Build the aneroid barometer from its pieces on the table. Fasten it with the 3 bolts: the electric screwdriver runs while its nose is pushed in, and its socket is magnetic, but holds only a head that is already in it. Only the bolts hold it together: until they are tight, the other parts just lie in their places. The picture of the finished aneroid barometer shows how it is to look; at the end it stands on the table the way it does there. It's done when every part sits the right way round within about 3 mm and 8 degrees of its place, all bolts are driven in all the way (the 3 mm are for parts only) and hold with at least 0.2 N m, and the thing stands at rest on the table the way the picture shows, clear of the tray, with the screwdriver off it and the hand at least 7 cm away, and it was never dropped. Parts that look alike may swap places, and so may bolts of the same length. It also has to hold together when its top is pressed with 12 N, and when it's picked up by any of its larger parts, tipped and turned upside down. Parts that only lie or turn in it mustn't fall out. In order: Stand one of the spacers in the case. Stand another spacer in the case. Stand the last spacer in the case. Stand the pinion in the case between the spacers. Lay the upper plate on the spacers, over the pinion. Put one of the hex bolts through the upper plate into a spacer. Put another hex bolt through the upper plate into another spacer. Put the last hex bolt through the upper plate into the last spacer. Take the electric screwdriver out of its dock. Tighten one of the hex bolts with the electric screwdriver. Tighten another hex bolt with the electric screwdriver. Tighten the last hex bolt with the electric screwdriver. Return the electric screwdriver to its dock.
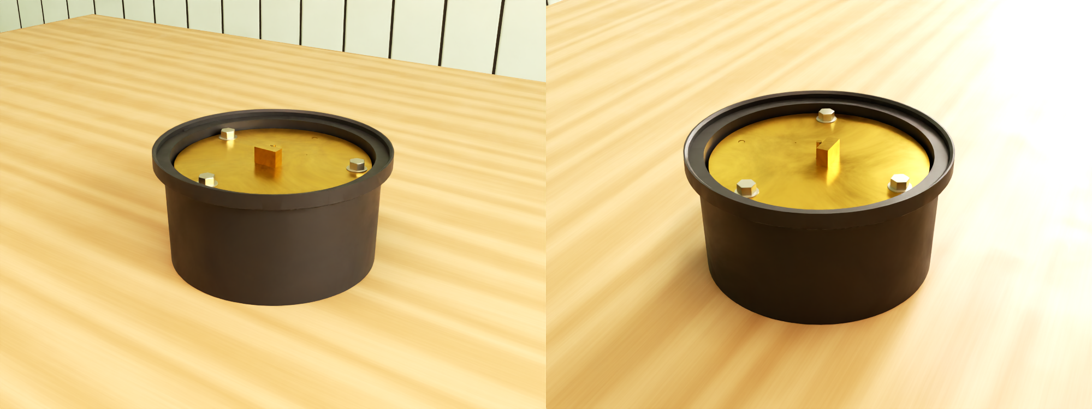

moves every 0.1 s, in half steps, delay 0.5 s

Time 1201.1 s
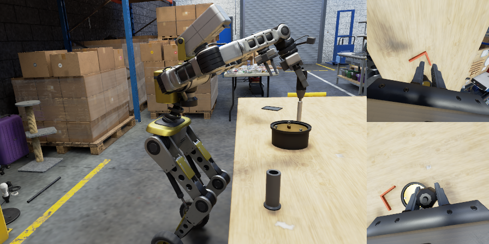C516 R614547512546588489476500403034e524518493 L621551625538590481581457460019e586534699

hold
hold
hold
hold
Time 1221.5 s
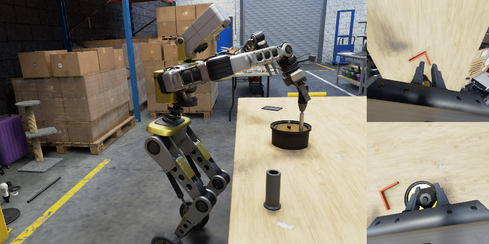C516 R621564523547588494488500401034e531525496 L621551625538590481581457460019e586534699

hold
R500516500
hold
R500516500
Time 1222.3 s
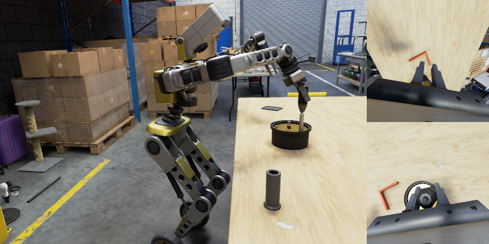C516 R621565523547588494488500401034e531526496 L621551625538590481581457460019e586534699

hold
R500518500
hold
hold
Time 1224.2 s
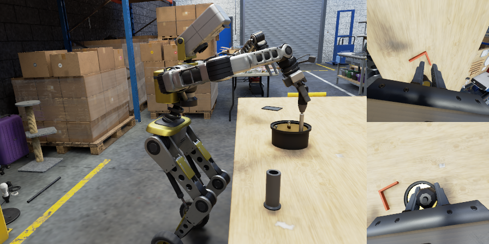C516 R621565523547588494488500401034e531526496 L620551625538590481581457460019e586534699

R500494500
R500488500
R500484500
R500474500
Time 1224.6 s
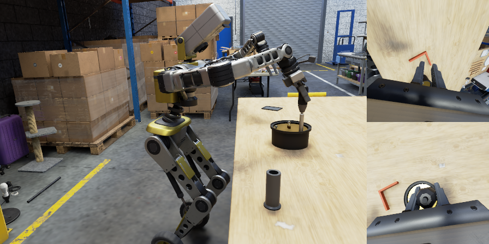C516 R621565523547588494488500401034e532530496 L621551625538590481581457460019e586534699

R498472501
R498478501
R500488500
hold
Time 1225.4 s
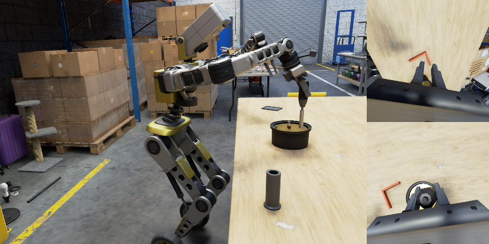C516 R621559523547588494488500401034e532527497 L621551625538590481581457460019e586533699

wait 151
R495498504500498500500
R487498511500494500500
R474496522500488500500
R461496534500482500500
R450496542500476500500
R442498549502472499500
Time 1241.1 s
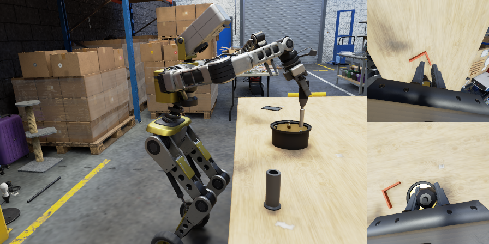C516 R622559523547588494488500401034e532527497 L621551625538590481581457460019e586534699

R442498549502472499500
R448496545500474500500
R460496536500480500500
R471498526500486500500
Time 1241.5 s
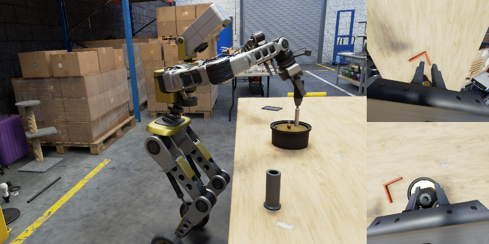C516 R617559528547588498496500400034e530528494 L621551625538590481581457460019e586534699

R482498515501492502500
hold
hold
hold
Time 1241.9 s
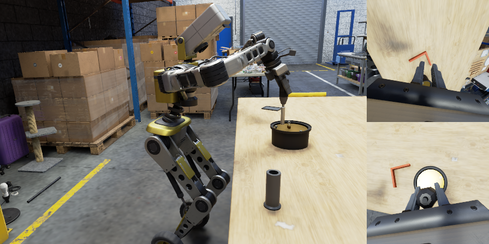C516 R605558538547588508516500401034e524529490 L621551625538590481581457460019e586534699

hold
hold
hold
hold
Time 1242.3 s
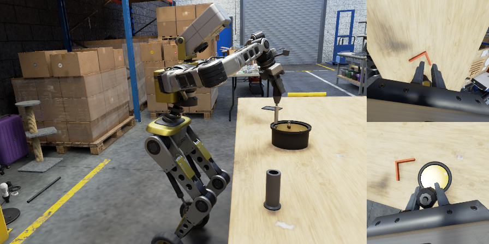C516 R601558541546588511523501403034e523529489 L621551625538590481581457460019e586534699

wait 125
R500500500
R499506498
R499512498
R499510498
hold
hold
hold
hold
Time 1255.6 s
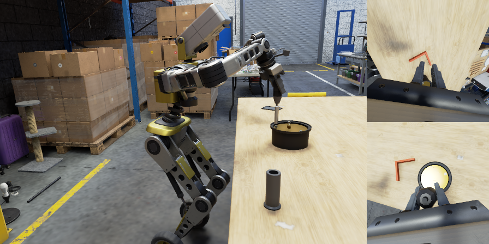C516 R601559541546588511522501403034e523529489 L621551625538590481581457460019e586534699

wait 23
R498504501
R498510501
R500512500
R499516498
R499516498
hold
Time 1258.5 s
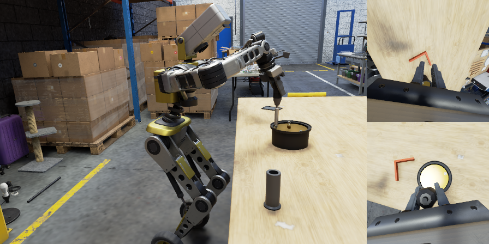C516 R601560541546588511522501403034e523530489 L621551625538590481581457460019e586534699

R500514500
hold
R501514502
R499516498
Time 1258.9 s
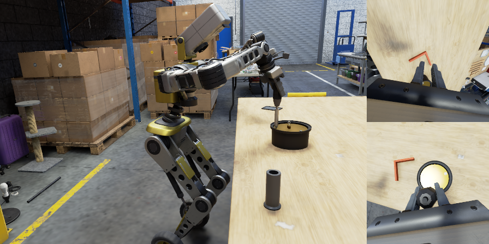C516 R601562541546588511522501403034e523531488 L621551625538590481581457460019e586533699

R496518501500498504500
R501516502
hold
hold
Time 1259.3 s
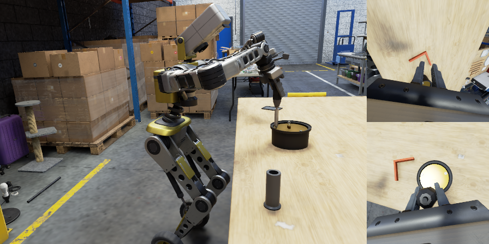C516 R601562541547588512523501403034e523531488 L621551625538590481581457460019e586534699

hold
hold
R499516496
R497518503
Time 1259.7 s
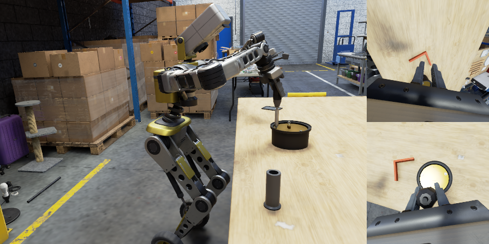C516 R601562541547587510523499403034e522531488 L621551625538590481581457460019e586534699

hold
hold
hold
hold
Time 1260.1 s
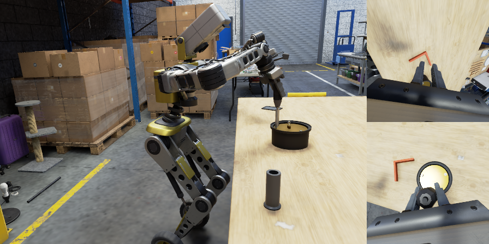C516 R601562540548587510523499403034e522531488 L621551625538590481581457460019e586534699

hold
R504516499
hold
hold
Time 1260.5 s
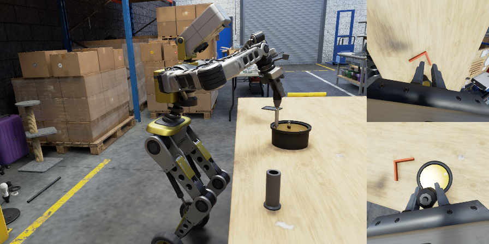C516 R601562541548587510523499403034e522531488 L621551625538590481581457460019e586534699

hold
hold
hold
R497518499
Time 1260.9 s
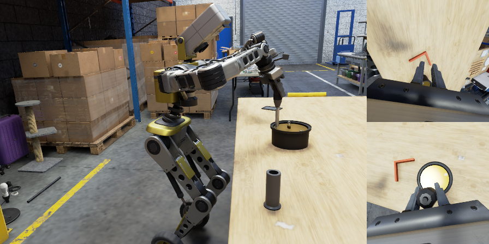C516 R601562541548587511523499403034e522531488 L621551625538590481581457460019e586534699

hold
hold
hold
hold
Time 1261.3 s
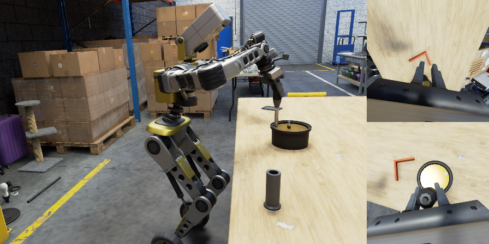C516 R601562541547587511523500403034e523531488 L621551625538590481581457460019e586534699

hold
hold
hold
hold
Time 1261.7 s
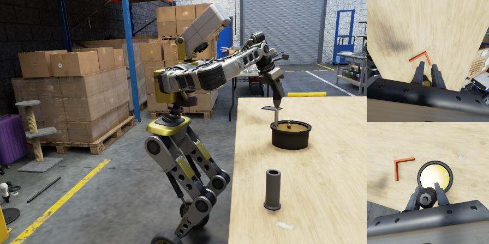C516 R601562541548587512523500403034e522532488 L621551625538590481581457460019e586534699

R497518503
hold
hold
hold
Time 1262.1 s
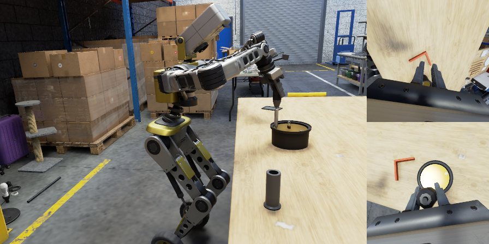C516 R601562541547587512523501403034e522531488 L621551625538590481581457460019e586534699

hold
hold
hold
hold
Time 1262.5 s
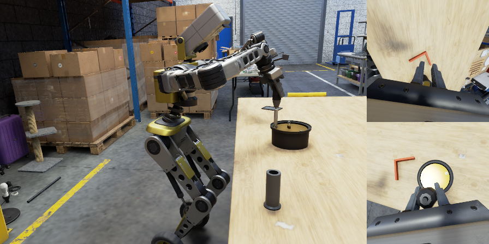C516 R601563542547588512523501403034e523532488 L621551625538590481581457460019e586534699

Re517554505
Le501502497
Re505530502
hold
